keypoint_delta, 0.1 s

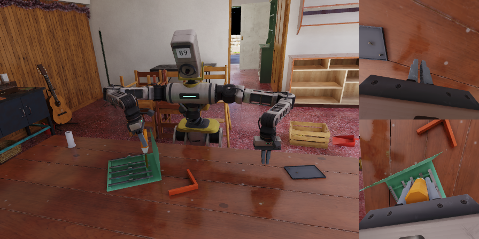R -193 483 957, 26 97 1, 6 -1 -100, 33. L 363 599 919, 0 100 1, -99 -1 14, 7. Base. Camera 1417, -2 37 93, 100 6 0

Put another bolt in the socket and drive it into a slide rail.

R500501500501500490499500510 L543503492496500491504500509
